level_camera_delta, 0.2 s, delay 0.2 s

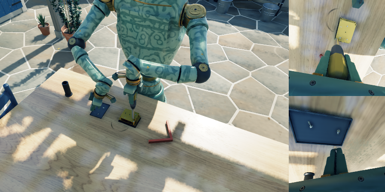R -276 937 784, -42 91 -3, 6 -1 -100, 2. L -32 753 696, -1 100 0, 39 0 92, 31. Base. Camera 983, 2 72 69, 100 -3 0

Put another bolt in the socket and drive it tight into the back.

R526452508490509454498 L464488529500475500469 B500500500
